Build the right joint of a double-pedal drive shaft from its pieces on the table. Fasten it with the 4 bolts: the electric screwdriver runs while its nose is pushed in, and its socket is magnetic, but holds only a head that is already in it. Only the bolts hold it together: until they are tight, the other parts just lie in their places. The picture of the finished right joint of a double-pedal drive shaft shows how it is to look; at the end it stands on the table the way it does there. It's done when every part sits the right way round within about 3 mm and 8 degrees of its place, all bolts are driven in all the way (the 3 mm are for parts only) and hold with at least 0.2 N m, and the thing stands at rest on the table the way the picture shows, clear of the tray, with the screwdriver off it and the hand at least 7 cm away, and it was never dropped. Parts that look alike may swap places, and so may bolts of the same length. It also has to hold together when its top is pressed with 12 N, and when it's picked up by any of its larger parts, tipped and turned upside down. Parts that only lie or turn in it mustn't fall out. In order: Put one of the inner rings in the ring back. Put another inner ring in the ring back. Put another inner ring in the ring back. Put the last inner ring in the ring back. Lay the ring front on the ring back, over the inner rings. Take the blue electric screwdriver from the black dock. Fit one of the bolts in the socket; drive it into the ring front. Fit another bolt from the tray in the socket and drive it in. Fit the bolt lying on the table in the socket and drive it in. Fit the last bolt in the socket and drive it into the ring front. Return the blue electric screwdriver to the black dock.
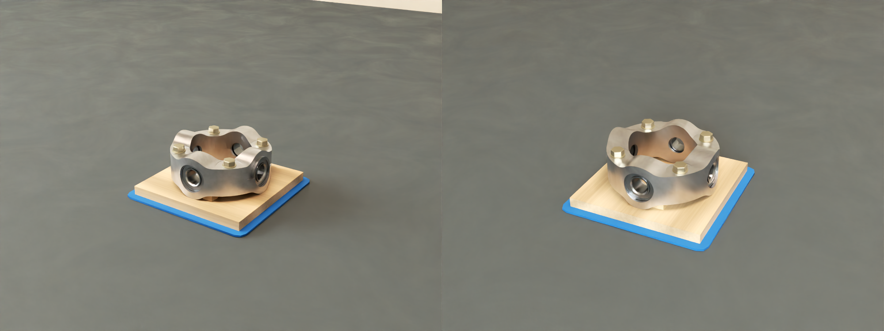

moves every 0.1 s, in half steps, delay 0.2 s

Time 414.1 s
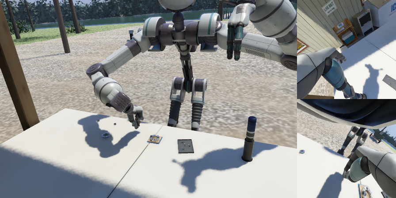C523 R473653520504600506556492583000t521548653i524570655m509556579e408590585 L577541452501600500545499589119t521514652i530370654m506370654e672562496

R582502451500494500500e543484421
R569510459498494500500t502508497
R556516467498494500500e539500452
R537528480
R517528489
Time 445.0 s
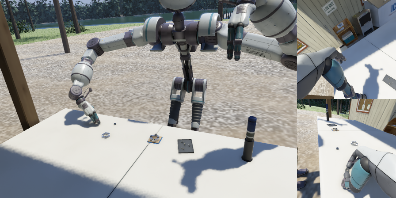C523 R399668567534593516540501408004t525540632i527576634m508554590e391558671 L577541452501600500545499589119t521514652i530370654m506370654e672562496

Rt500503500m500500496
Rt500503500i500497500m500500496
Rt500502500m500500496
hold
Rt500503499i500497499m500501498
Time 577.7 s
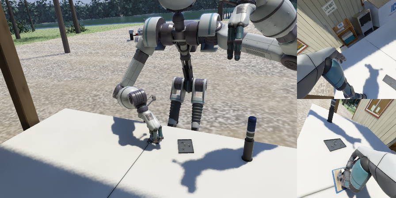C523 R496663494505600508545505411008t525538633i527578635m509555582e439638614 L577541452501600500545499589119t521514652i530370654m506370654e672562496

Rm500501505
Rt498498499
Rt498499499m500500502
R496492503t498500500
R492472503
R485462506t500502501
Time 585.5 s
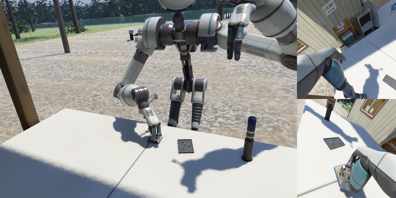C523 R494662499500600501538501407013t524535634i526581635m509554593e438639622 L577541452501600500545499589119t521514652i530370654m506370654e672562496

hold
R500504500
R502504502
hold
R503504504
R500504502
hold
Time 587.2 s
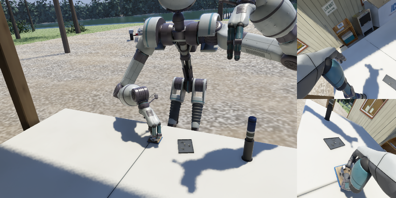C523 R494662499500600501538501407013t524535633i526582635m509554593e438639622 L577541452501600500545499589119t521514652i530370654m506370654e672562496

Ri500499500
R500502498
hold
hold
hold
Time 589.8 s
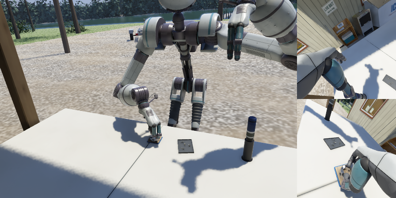C523 R494661499500600501538501408012t524535633i526582635m509554593e438638622 L577541452501600500545499589119t521514652i530370654m506370654e672562496

R487486496
hold
R500500500
hold
hold
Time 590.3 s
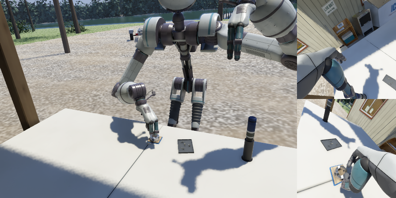C523 R491656498500600501538501407012t524535633i526582635m509554593e436637620 L577541452501600500545499589119t521514652i530370654m506370654e672562496

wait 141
Lt513490503i500504501m500501500
Lt553458499i501514498m500508497
Lt572420479i502528488m501517491
Lt553395453i503521479m501521486
Lt512408448i502515480m501512490
Lt494448466i501500490m500504495
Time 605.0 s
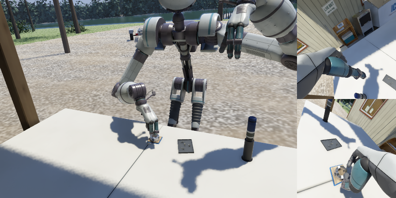C523 R491656498500600501538501407012t524535633i526582635m509554593e436637620 L577541452501600500545499589049t587459644i531395648m506384648e672562496

Lt487476484i501499495m500503496
Lt493490494i500498497
Lt494495498
Li500500499
hold
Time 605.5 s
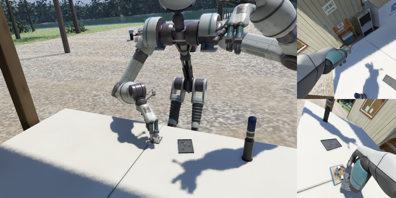C523 R491656498500600501538501407012t524535633i526582635m509554593e436637620 L577541452501600500545499589000t585382598i533400630m507395638e672562496

hold
L505508495503500504500e516500514
L514526486506502513500e546500540
L521540481509502521500
L525544480511502521500
L525542480511502521500
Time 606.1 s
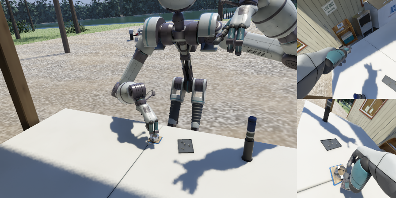C523 R491656498500600501538501408012t524535634i526582635m509554593e436637620 L578544450495600503546499589000t583382598i533400630m507395638e680563503

L521544481511502521500
L519542481511502521500
L521542479512502525500e509558533
L524546474512502527500e487592524
L526552472514502526500
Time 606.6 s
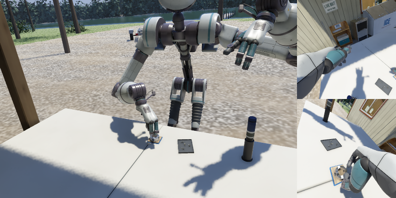C523 R491656498500600501538501407012t524535633i526582635m509554593e436636620 L584555446476596514548499588000t583382598i533400630m507395638e689569515

L529562467519504530500
L534580460524506539500
L540594460527506544500
L541598463527506546500
R500500498 L538598468529506544500
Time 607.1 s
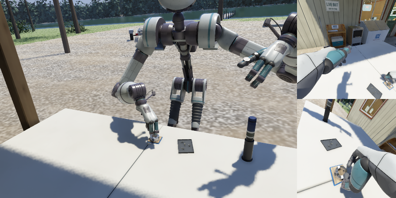C523 R491656498500600501538501407012t524535633i526582635m509554593e436637620 L591572438449580531552500586000t583382598i533400630m507395638e682597523

L536598468529506542500
L535596466529506542500
L531596463531506542500
L525594464533506542500
L522594468533506542500
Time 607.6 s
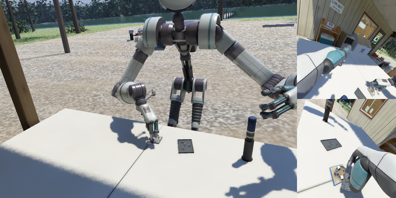C523 R491656498500600501538501407012t524535633i526582635m509554593e436637619 L600596429425541551556501583000t583382598i533400630m507395638e667617527

L513584482526506537500
L504568499518504528500
L496544517512502514500
L490522528
L491504524500502500500
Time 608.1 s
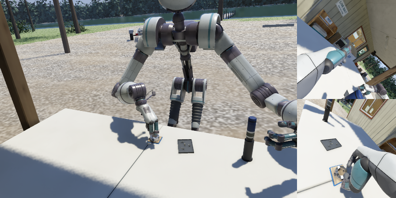C523 R491656498500600501538501407012t524535633i526582635m509554593e436637619 L604616425420501559559501580000t583382598i533400630m507395638e654626526

hold
hold
hold
hold
hold
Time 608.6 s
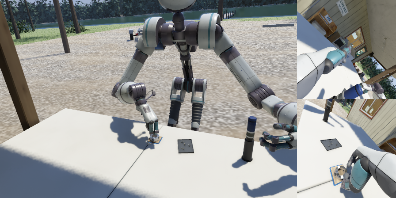C523 R491656498500600501538501407012t524535633i526582635m509554593e436637620 L603618429420500560560500580000t583382598i533400630m507395638e654628529

hold
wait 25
L498502502
L491504520
L483508537
L481508549
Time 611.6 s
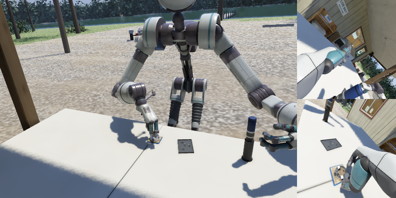C523 R491656498500600501538501407012t524535633i526582635m509554593e436637619 L602618429420500560560500580000t583382598i533400630m507395638e655629530

L482504553
L480500556
L478498556
L478498556
L480498556
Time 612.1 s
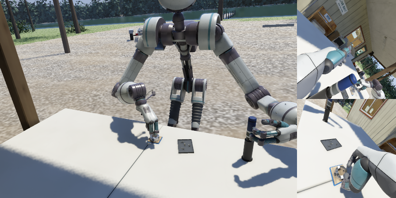C523 R491656498500600501538501408012t524535634i526582635m509554593e436637620 L597619441420501560560500580000t583382598i533400630m507395638e656634542

L480496554
L479494552
L483494545
L487494536
L493496519
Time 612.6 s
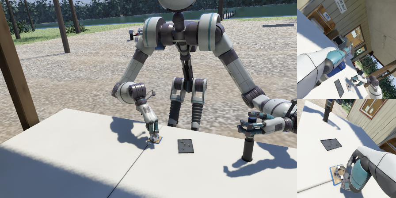C523 R491656498500600501538501408012t524535633i526582635m509554593e436637620 L591618458420501560560500580000t583382598i533400630m507395638e657640558

hold
hold
Li500506497m500507497
Li499516491m500518490
Li499523484m500526482
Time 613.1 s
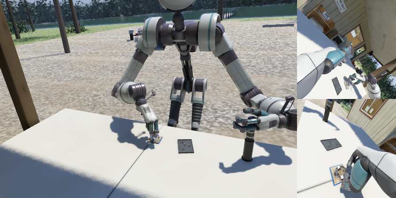C523 R491656498500600501538501407012t524535633i526582635m509554593e436637619 L590617461420501560560500580000t583382598i533400630m507395638e657640560

Li499523478m500526476
Li500503498m500503498
Lt498499500i500502498m500503497
Lt496498499i501502497m501503497
Lt495497499i500504496m500504495
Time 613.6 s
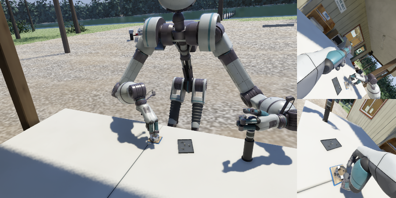C523 R491656498500600501538501407012t524535634i526582635m509554593e436637619 L590617461420500560560500580000t583382598i532426610m507425616e657640560

Lt494497499i500504495m500504495
Lt494497499i500503495m500504495
Li500503495
Lt496499499i500503496m500503496
Lt497499499i500502496m500503496
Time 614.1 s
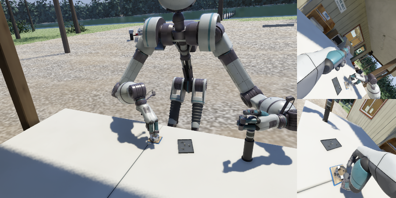C523 R491656498500600501538501407012t524535633i526582635m509554593e436637619 L590617461420500560560500580000t576379597i532429606m507428612e657640560

Li500502496m500503495
Lt498500500i500502496m500503495
Li500502496m500502495
Lt499500500i500502496m500502495
Li500502496m500502495
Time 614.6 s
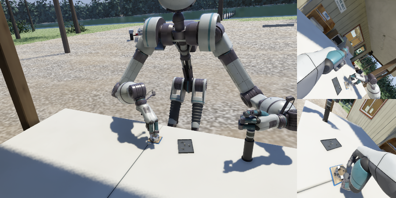C523 R491656498500600501538501407012t524535633i526582635m509554593e436637619 L590617461420500560560500580000t571377596i532432599m507433604e657640560

Li500502496m500502496
Li500502496m500501496
Lm500501496
Li500501496m500501496
Li500501496m500501496
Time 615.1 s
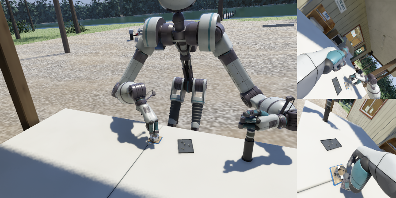C523 R491656498500600501538501407012t524535633i526582635m509554593e436637619 L590617461420500560560500580000t571377596i532435596m507436597e657641560

Li500501496m500501496
Li500501496m500501495
Li500501496
Li500501496m500501495
Li500501496
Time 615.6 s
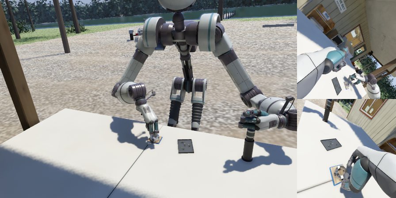C523 R491656498500600501538501407012t524535633i526582635m509554593e436637619 L590617461420500560560500580000t571377596i532437595m507438595e657641560

Li500501496m500501495
Li500501496
Lm500501495
Li500501496
Li500501495m500501495
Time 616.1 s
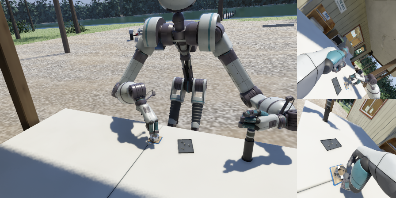C523 R491656498500600501538501407012t524535633i526582635m509554593e436637619 L590617461420500560560500580000t571377596i532439594m507440593e657641560

hold
hold
Li500501495m500500495
hold
Lm500500495
